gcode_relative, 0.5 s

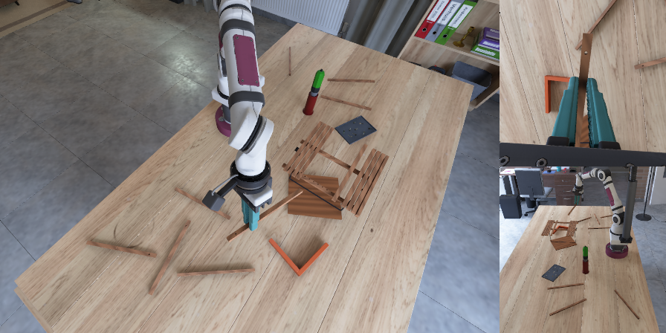R 334 -375 237, 16 -22 -96, -93 28 -22, 10. Camera 410 -489 725, -28 41 -87, 82 57 0

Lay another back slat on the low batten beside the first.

G91 G1 X38.0 Y102.9 Z9.1 A2.3 B1.7 C6.2 S7.1
